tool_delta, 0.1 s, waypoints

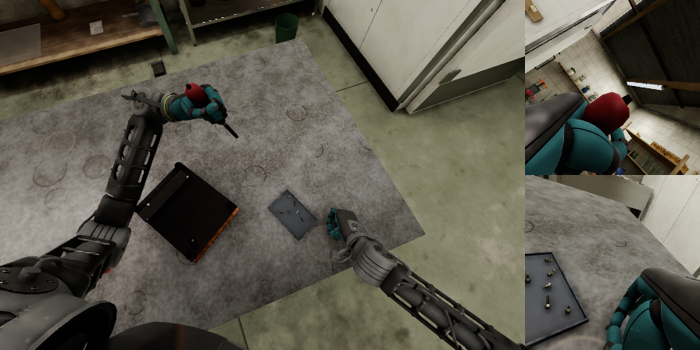R 216 729 111, -23 97 7, 16 -3 99, 0, tips 18 41 105, 19 54 107, 7 45 63, -10 43 56. L -89 370 258, 57 -16 -81, -75 32 -59, 0, tips 35 -62 103, 20 -36 70, 6 -35 70, -9 -31 64. Base. Camera 739, 0 93 36, 100 0 0

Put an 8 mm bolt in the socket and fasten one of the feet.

R502500494500500500501t500504497i501496497m500499501r500500500 L501500500500499500500t499498500i502490485m501491488r499490490 B500500500
